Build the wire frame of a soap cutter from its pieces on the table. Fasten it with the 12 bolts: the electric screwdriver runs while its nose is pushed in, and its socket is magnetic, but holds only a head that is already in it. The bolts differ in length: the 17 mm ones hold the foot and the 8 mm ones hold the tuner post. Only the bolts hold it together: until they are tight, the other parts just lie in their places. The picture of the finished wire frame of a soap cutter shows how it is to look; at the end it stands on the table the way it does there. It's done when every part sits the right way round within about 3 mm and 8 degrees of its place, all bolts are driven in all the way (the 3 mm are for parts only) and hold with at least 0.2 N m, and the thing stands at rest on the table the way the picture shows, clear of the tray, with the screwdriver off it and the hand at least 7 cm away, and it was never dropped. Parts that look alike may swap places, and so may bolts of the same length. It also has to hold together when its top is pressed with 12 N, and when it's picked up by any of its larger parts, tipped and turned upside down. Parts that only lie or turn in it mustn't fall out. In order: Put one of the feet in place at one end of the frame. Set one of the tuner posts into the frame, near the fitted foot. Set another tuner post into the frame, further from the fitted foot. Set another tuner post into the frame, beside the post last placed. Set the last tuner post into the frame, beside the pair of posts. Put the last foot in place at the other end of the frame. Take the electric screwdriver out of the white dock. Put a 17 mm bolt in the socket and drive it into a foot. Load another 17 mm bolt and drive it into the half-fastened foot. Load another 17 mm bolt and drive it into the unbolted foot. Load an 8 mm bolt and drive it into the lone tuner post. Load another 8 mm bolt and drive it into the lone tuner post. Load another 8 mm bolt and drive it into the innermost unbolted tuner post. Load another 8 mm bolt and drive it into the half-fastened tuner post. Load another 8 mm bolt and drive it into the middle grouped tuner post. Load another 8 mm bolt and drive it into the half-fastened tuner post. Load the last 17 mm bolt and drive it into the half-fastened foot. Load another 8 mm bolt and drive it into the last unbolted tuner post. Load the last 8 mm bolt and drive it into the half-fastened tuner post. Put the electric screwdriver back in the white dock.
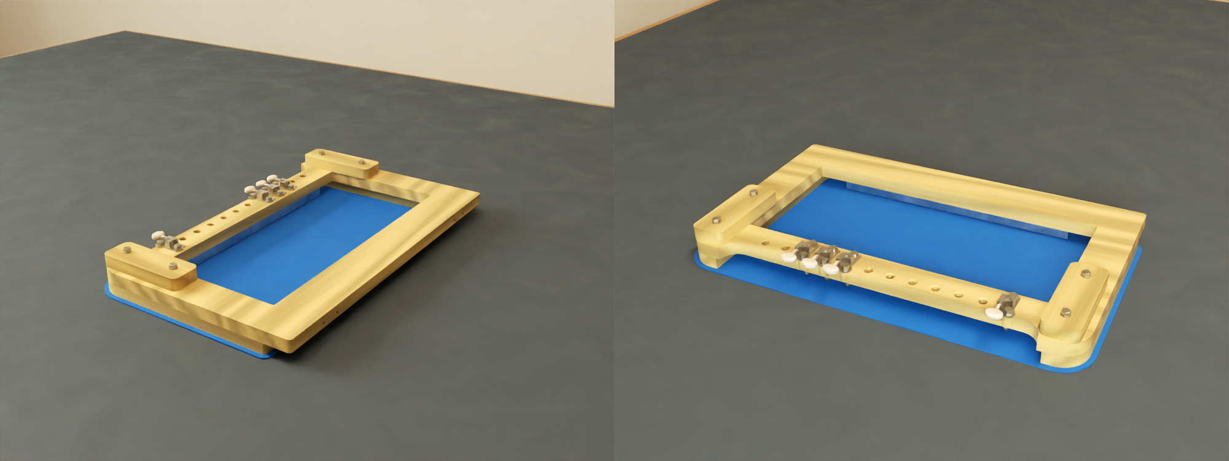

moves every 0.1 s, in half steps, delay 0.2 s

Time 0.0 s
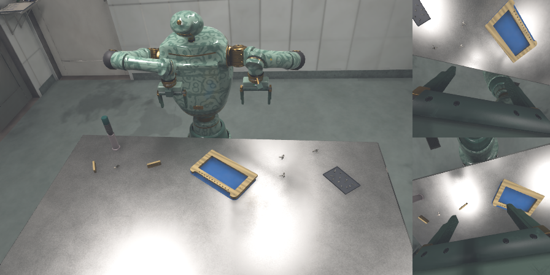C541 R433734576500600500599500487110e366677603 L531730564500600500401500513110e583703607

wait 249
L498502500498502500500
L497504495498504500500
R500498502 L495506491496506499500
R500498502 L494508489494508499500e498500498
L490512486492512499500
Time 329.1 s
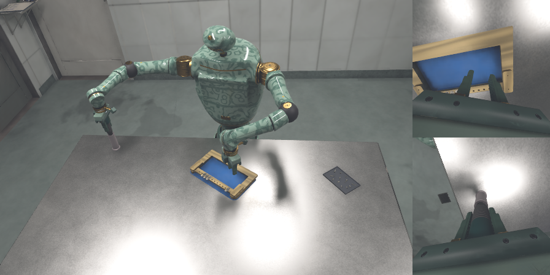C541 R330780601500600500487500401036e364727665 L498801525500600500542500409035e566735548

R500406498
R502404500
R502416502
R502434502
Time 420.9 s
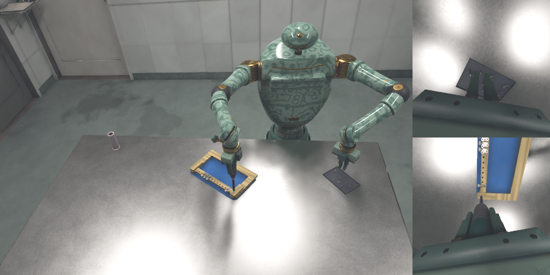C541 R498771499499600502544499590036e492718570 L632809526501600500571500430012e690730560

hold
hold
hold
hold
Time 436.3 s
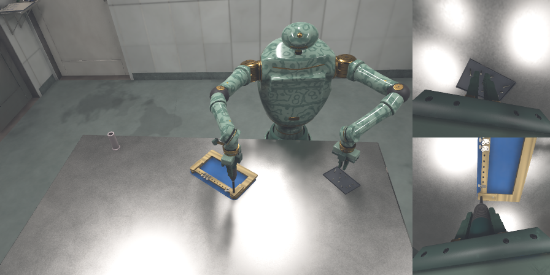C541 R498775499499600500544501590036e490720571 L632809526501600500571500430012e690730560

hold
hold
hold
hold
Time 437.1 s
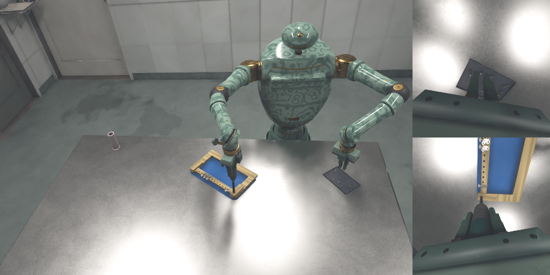C541 R498775499499600500544501590036e489720571 L632809526501600500571499430012e690730560

hold
hold
hold
R497514504
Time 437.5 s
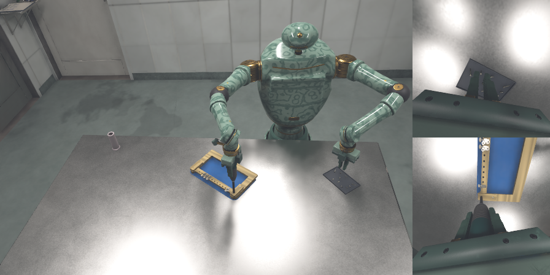C541 R498775499499600500544501590036e489720571 L632809526501600500571499430012e690730560

hold
hold
hold
R500514502
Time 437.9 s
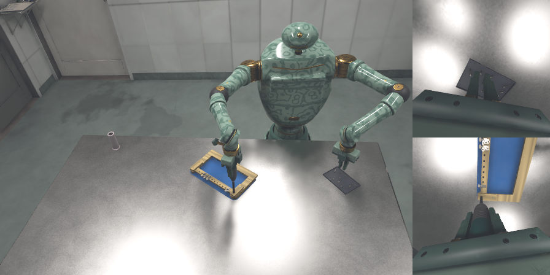C541 R498776499499600499544501590036e489720571 L632809526501600500571499430012e690730560

hold
hold
hold
hold
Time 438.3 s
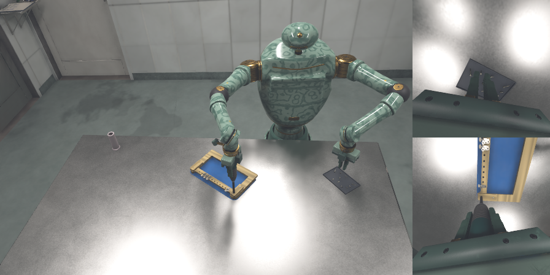C541 R498776499499600500544501590036e489720571 L632809526501600500571499430012e690730560

hold
hold
hold
hold
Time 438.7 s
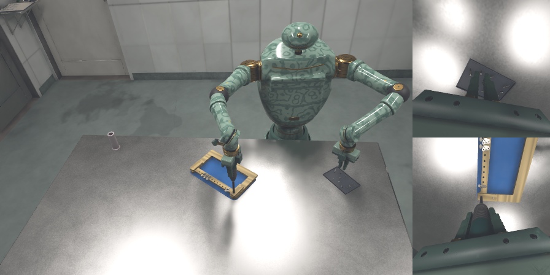C541 R498776499499600500543501590036e489720571 L632809526501600500571499430012e690730560

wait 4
R499494504
R499468504
R499464504
R501470504
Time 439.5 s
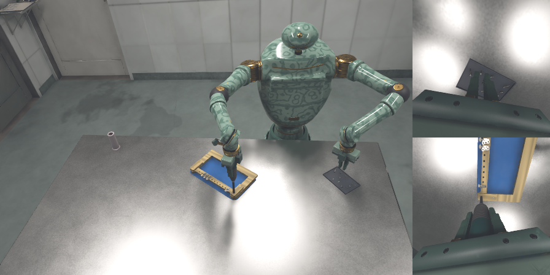C541 R498775499499600500544501590036e489720571 L632809526501600500571500430012e690730560

R502486502
hold
hold
hold
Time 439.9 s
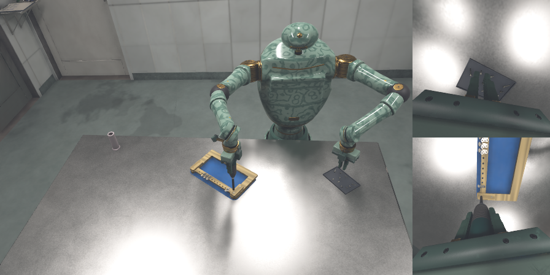C541 R498770499498600501544500590036e490717571 L632809526501600500571499430012e690730560

R502496502
hold
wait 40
L498504500
L498510498500498500500
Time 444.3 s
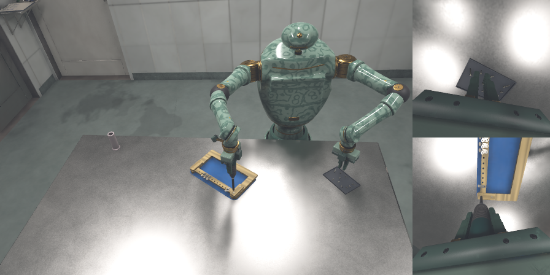C541 R498770499499600501544500590036e490717571 L632809526501600500571500430012e690730560

L496518497500496500500
L496522497
L497522495500498500500
L497522495500498500500
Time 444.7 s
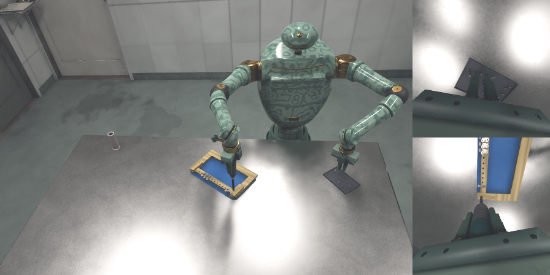C541 R498770499499600501544500590036e490717571 L631812525501600500572500431012e689731560

L498516498
L500510500
L500506502
L500504502
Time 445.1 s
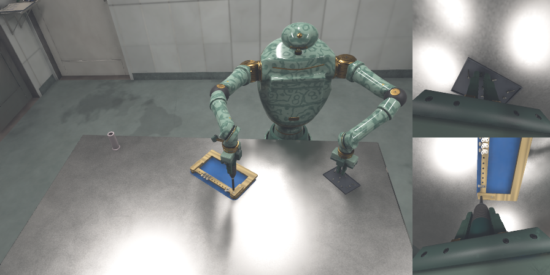C541 R498770499499600501544500590036e490717571 L630817524501600500573500432012e687734559

hold
hold
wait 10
L500500502500498500496
hold
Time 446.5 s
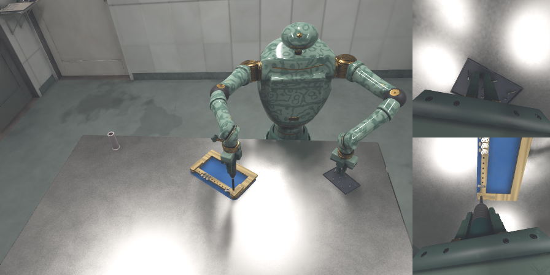C541 R498770499499600501544500590036e490717571 L630817524501600500573500432012e687735559

hold
hold
hold
hold
L502500500500500500497
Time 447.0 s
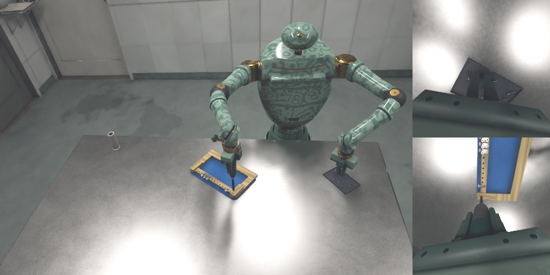C541 R498770499499600501544500590036e490717571 L630817524501600500574500432011e687735559

hold
hold
hold
hold
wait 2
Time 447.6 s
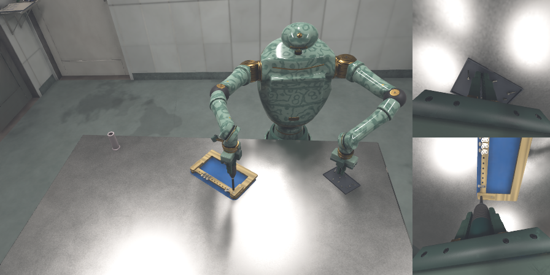C541 R498770499499600501544500590036e490717571 L630817524501600501574500432006e687735559

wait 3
L500500500
L498500500
L494500497
L491500494
L491498494
L491498494
L494498497
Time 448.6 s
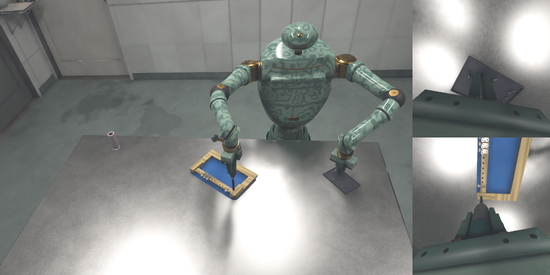C541 R498770499498600501544500590036e490717571 L629817523501600501573500432006e686735558

hold
L500498500
L500498500498500500505
hold
hold
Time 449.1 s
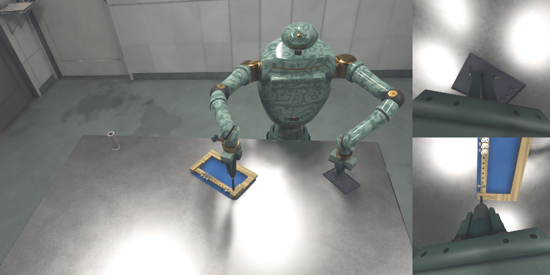C541 R498770499499600501544500590036e490717571 L628817522501600501573500432006e685735558

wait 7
L501500504
L503500507
L507498509
L509500510
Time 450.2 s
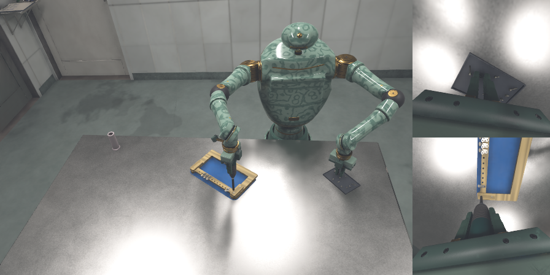C541 R498770499499600501544500590036e490717571 L628817522501600500573499432011e685735558

L509500510
L508500512
L507500509
hold
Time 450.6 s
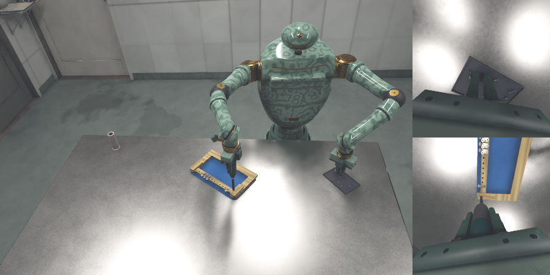C541 R498770499499600501544500590036e490717571 L629817524501600500573499432011e687735559

hold
L502500502500500500496
hold
L502500500500500500497
